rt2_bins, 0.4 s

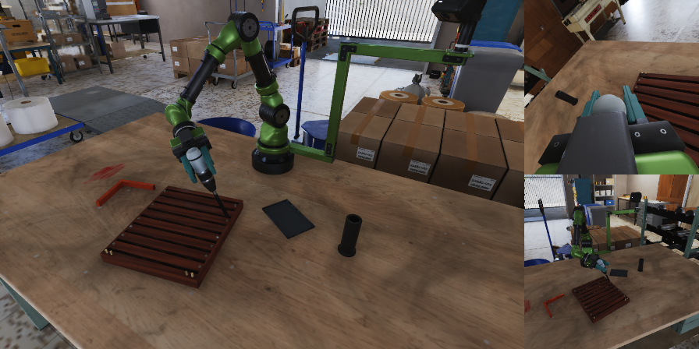R 430 27 201, 49 77 -40, 71 -62 -33, 41. Camera 871 459 586, -72 -42 -54, -51 86 1

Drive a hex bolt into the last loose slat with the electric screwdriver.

0 97 144 132 99 112 171 169
